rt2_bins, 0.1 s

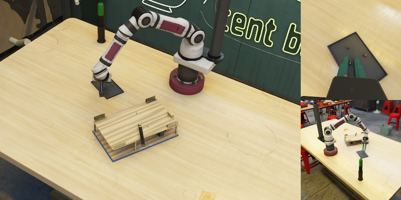R 261 -307 33, -52 -32 -79, -51 86 0, 11. Camera 1498 624 1301, -66 -36 -66, -52 85 5

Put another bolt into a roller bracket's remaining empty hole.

0 127 128 130 133 137 145 220
